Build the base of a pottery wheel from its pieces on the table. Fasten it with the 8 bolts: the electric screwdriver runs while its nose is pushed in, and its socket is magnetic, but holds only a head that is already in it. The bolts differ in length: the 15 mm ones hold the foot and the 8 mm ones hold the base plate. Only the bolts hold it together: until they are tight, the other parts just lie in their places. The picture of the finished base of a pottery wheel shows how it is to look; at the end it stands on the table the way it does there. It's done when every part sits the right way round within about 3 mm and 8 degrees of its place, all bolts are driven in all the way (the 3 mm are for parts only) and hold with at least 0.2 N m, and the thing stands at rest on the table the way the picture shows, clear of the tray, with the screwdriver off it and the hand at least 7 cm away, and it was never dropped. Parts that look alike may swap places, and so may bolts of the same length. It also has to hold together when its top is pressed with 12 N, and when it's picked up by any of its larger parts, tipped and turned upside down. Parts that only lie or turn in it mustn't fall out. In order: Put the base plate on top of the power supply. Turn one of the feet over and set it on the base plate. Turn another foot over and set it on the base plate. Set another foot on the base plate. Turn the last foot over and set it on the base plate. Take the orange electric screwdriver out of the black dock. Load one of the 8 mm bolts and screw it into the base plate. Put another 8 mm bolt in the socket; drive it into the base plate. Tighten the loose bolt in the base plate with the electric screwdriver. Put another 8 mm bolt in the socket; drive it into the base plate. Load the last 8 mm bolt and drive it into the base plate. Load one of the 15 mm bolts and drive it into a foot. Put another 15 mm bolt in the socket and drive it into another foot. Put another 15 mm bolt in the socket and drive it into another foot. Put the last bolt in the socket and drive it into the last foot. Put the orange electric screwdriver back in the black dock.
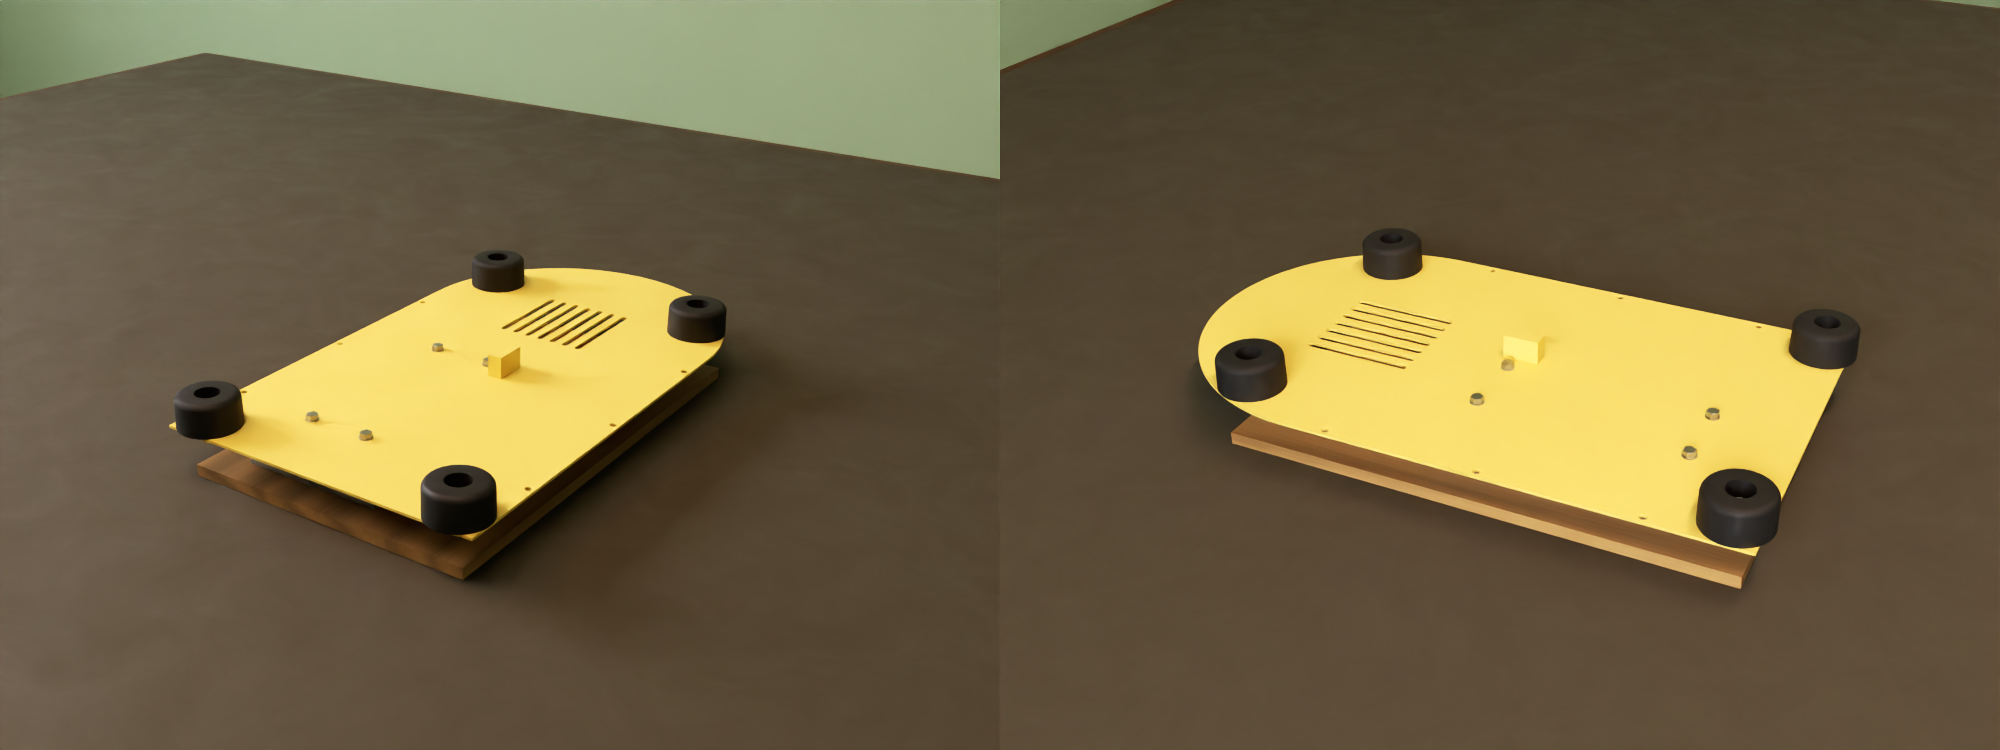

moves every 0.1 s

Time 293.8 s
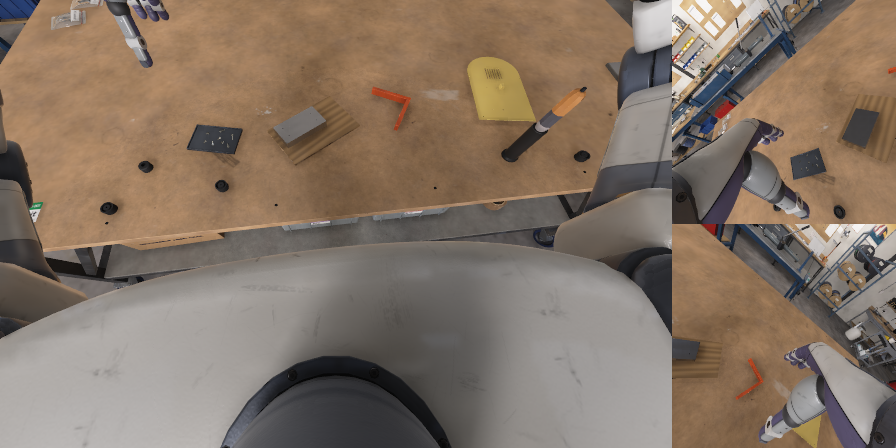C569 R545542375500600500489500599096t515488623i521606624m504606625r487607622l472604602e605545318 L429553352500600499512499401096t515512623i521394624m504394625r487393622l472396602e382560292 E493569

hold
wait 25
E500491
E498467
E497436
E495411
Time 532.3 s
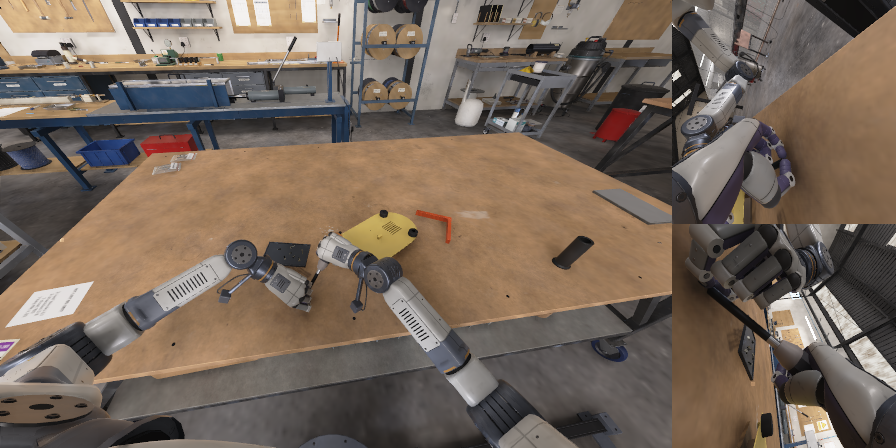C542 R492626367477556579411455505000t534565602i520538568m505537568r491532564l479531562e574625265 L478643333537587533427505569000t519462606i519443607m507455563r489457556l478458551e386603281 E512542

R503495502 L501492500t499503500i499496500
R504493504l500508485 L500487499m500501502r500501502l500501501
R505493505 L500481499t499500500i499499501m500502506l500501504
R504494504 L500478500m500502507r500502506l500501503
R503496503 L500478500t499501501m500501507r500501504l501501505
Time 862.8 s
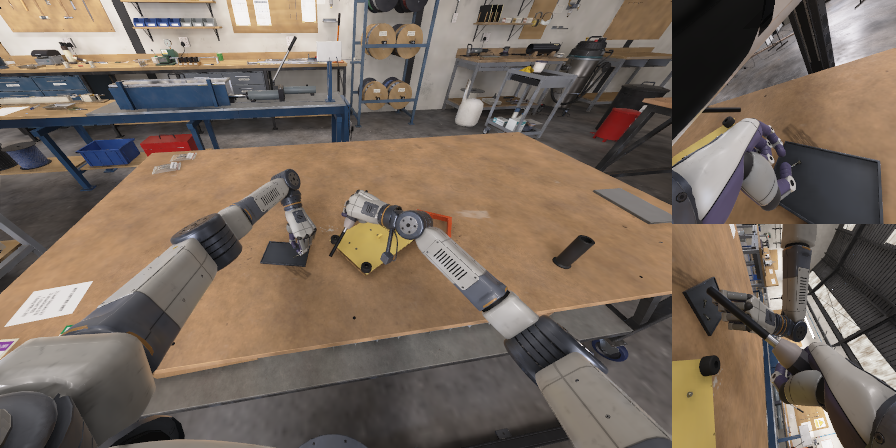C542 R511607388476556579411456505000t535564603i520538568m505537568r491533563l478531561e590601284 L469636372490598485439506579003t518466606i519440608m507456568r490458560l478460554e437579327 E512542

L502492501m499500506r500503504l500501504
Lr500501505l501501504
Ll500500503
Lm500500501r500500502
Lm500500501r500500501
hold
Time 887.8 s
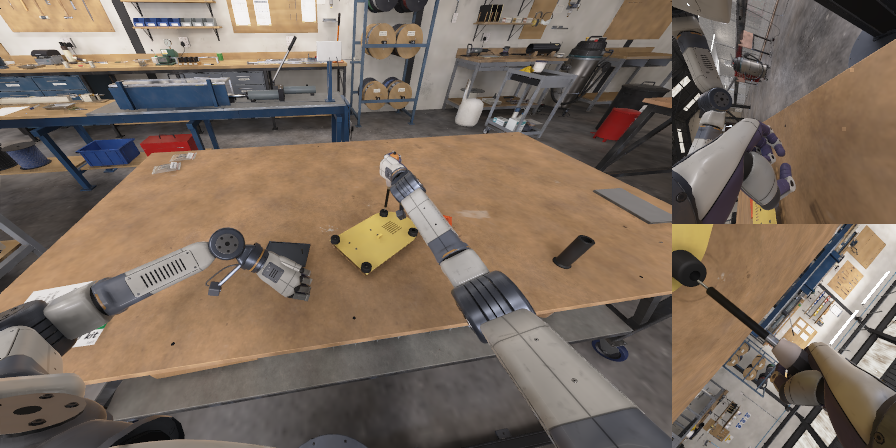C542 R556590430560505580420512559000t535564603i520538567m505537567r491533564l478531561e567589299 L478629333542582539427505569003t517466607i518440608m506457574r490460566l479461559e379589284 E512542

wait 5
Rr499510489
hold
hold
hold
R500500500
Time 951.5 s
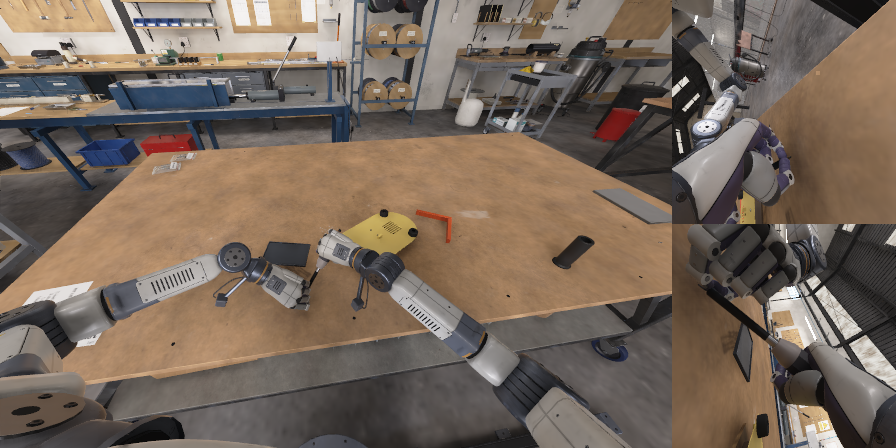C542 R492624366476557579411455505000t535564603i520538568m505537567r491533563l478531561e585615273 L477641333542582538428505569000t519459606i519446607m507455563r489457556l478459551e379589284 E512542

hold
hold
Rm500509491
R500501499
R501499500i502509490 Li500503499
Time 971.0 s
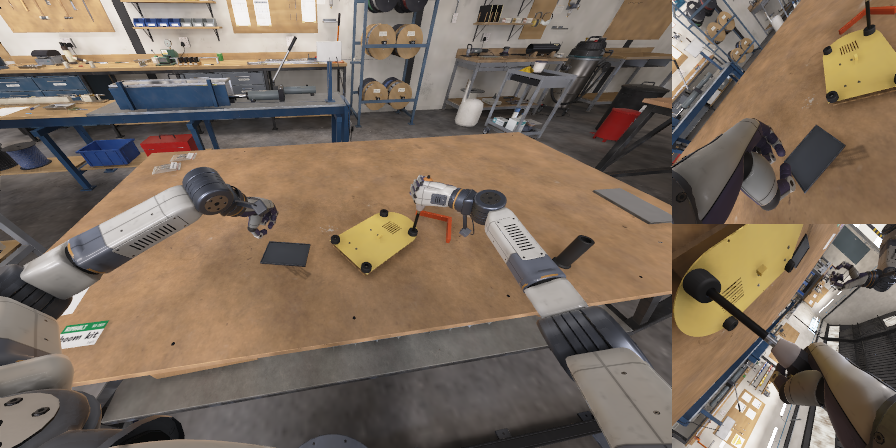C542 R565597409486507599402511485000t535564603i520538568m505537567r491533563l478531561e599592285 L451608365500600499463499407003t518466606i518440608m506456574r490460566l478461559e378577292 E512542

Ri502509490
Rr499511490
hold
hold
Ri501509490
Rl500508486
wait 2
R501503501
R501504501
R501505501
R501505501
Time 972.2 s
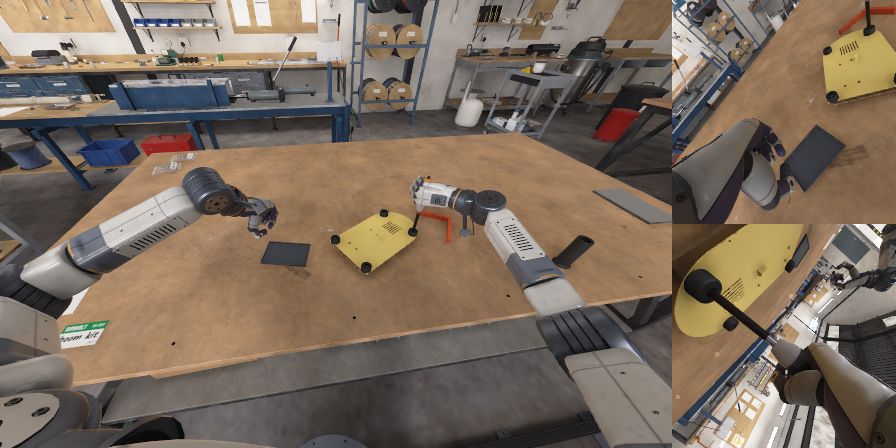C542 R565597409486507599402511485000t535564603i520538568m505537567r491533563l478531561e599592285 L452608365500600499463499407003t518466606i518440608m506456574r490460566l478461559e378577292 E512542

R501506501i500509490
hold
R501506501
hold
Ri501509490
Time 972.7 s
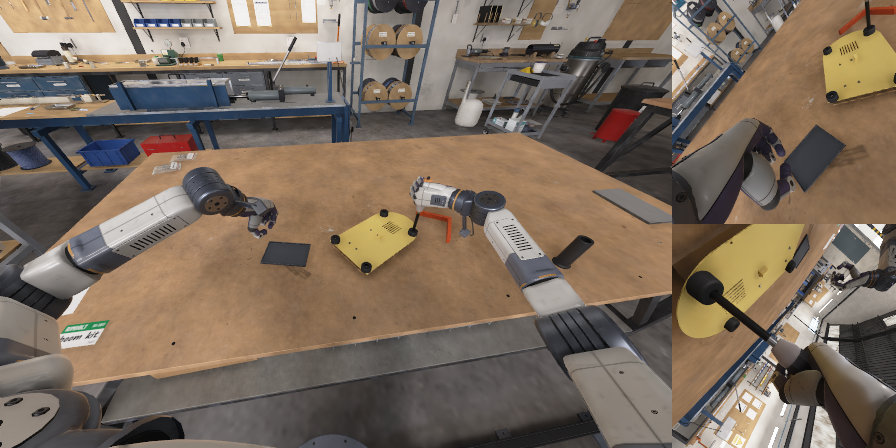C542 R566598409486508599402511485000t535564603i520538568m505537567r491533563l478531561e599592286 L452608365500600499463499407003t518466606i518440608m506456574r490460566l478461559e378577292 E512542

hold
hold
hold
hold
hold
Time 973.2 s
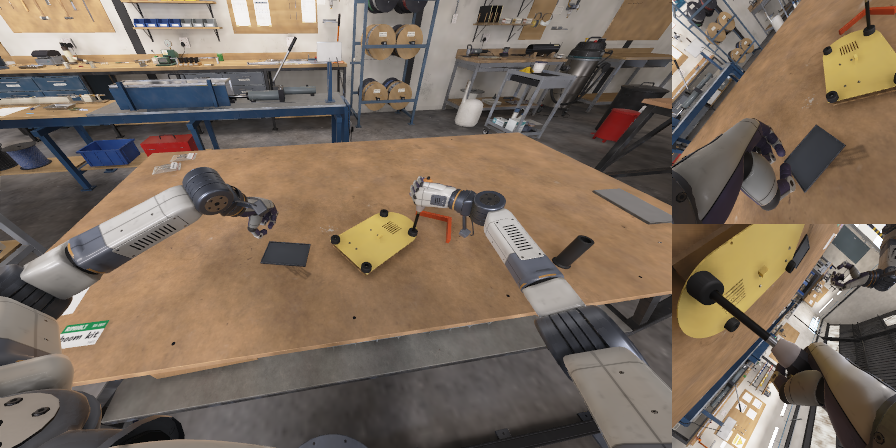C542 R566598409486508599402511485000t535564603i520538568m505537567r491533563l478531561e599592286 L452608365500600499463499407003t518466606i518440608m506456574r490460566l478461559e378577292 E512542

hold
hold
hold
hold
R500504501
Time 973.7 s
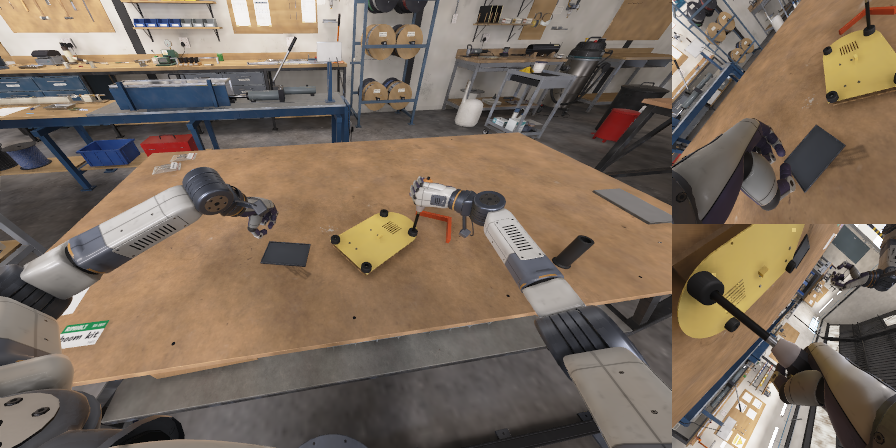C542 R566598409486508599402511485000t535564603i520538568m505537567r491533563l478531561e599592286 L452608365500600499463499407003t518466606i518440608m506456574r490460566l478461559e378577292 E512542

R500505501
hold
R500505501
hold
R500505501
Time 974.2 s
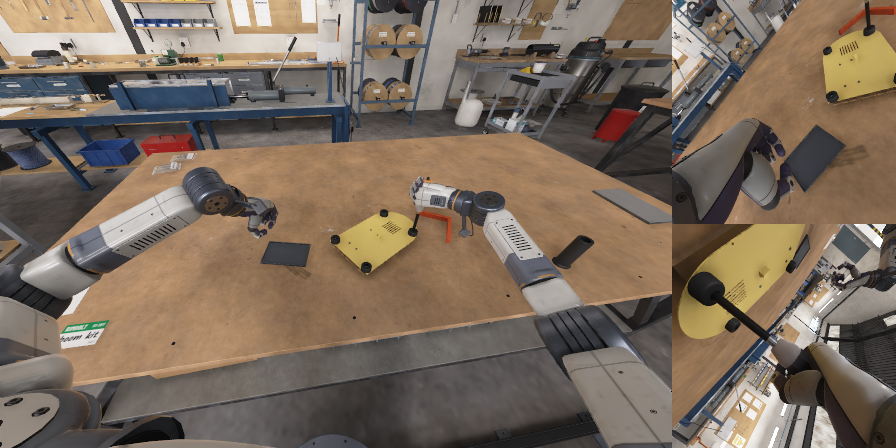C542 R565598409486508599402511485000t535564603i520538568m505537567r491533563l478531561e599593286 L452608365500600499463499407003t518466606i518440608m506456574r490460566l478461559e378577292 E512542

Ri502509490
hold
Rr499510489
Ri501509490e490511499
R500505500
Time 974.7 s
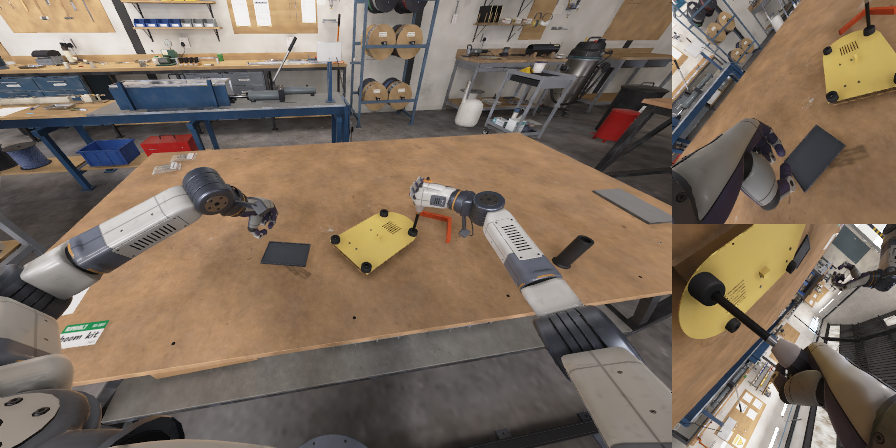C542 R565598409486508599402511485000t535564603i520538567m505537567r491533563l478531561e598593286 L452608365500600499463499407003t518466606i518440608m506456574r490460566l478461559e378577292 E512542

hold
hold
R501505501
hold
R500505501
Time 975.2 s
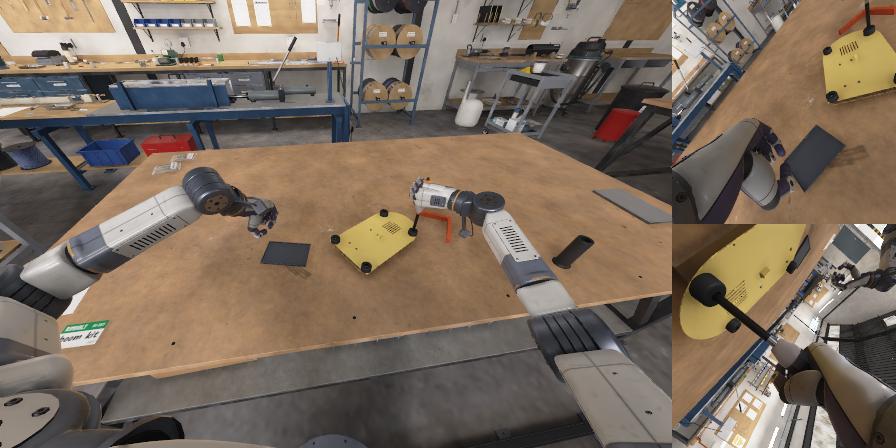C542 R565598409486508599402511485000t535564603i520538567m505537567r491533563l478531561e596595286 L452608365500600499463499407003t518466606i518440608m506456574r490460566l478461559e378577292 E512542

R500505501
R500506500
hold
hold
hold
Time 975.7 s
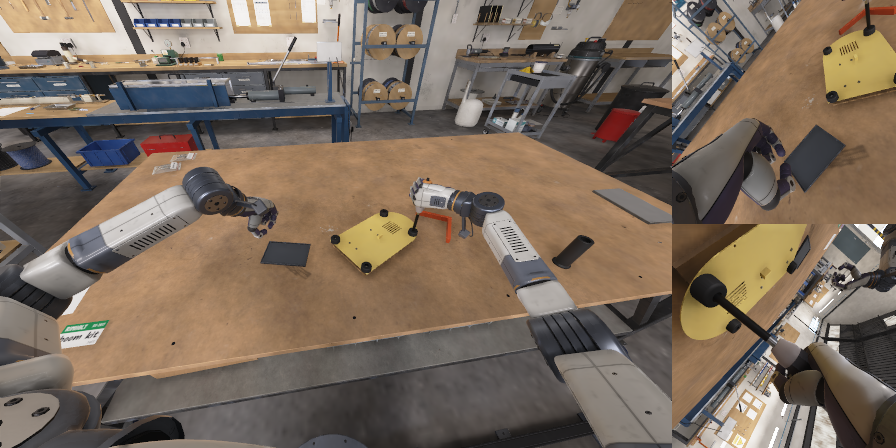C542 R565599409486508599402511485000t535564603i520538567m505537567r491533563l478531561e596595286 L452608365500600499463499407003t518466606i518440608m506456574r490460566l478461559e378577292 E512542

Ri500509490r498511490
R501506501
hold
hold
Ri501509490
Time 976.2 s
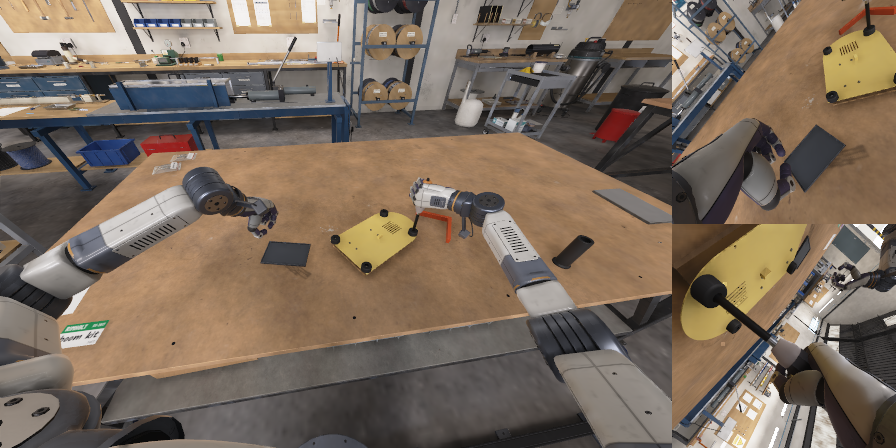C542 R566599409486508599402511485000t535564603i520538568m505537567r490533563l478531561e596595286 L452608365500600499463499407003t518466606i518440608m506456574r490460566l478461559e378577292 E512542

hold
hold
R500506501
hold
hold
Rr499510490
hold
hold
hold
hold
hold
Rm500509490
hold
Ri502509490
hold
hold
Ri501509490
hold
hold
hold
hold
hold
hold
Rr499511490
hold
hold
Rm499509491
Ri500509490
hold
Rm500509491
Rl500508487
Rr499510489
hold
hold
hold
Ri501509490
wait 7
Ri502509489
hold
hold
hold
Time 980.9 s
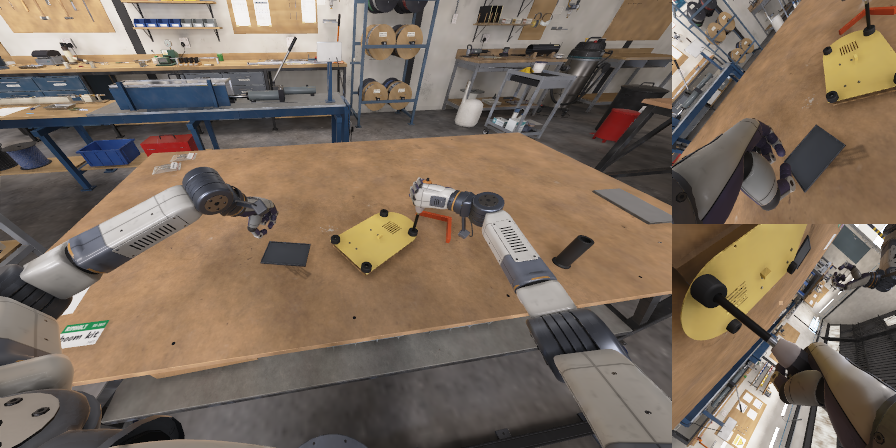C542 R565599409486508599402511485000t535564603i520538567m505537567r491533563l478531561e596595286 L452608365500600499463499407003t518466606i518440608m506456574r490460566l478461559e378577292 E512542

Ri501509490r499511490
hold
Rl500508486
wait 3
R500504501
R500502501m500509491
R500500501
